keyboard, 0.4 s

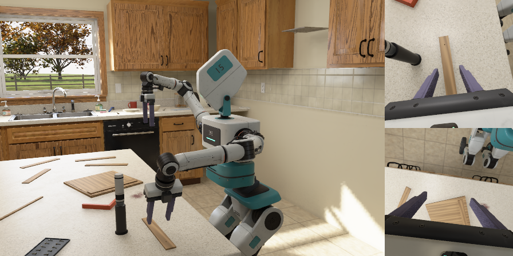R -253 283 1940, 0 100 0, 38 0 -93, 128. L -132 536 1205, -18 91 38, 91 0 42, 62. Base. Camera 594, 0 16 99, 100 1 0

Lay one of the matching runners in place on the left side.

L> d1 f1 s3
